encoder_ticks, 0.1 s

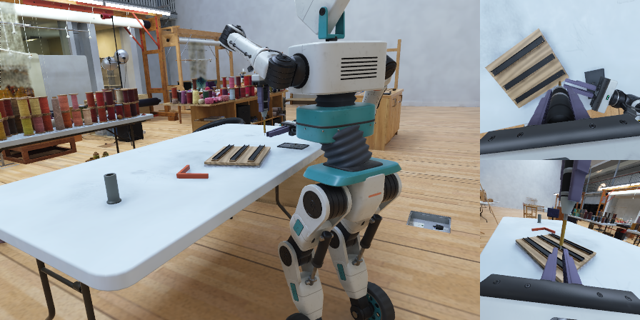R joints 35 27 -44 70 -55 64 -92, 498 0 91, 0 99 -15, 100 0 0, 13. L joints 117 9 -116 77 -58 78 82, 499 30 222, 0 0 -100, 41 -91 0, 37. Torso joints 335. Base. Camera -877 878 409, 86 -44 -26, -47 -88 -5
2447,2356,1549,2843,1428,2778,996,13,3384,2152,731,2927,1384,2932,2985,37,335,0,0,2048

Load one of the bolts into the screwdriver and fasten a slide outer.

2444,2369,1556,2842,1435,2792,990,13,3386,2152,732,2927,1385,2933,2985,10,335,0,0,2048
